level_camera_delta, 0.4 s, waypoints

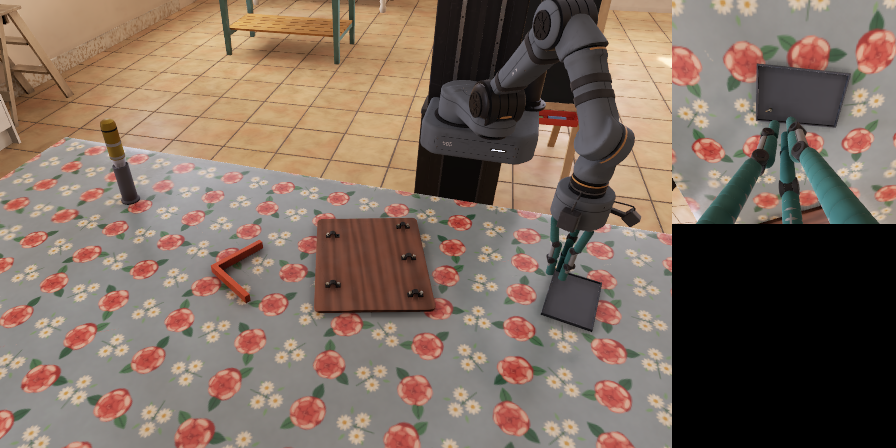R 451 721 789, -1 100 0, 33 0 -94, 14. Base. Camera 766, -1 60 80, 100 1 0

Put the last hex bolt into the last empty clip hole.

R528500511500548499500 B500500500
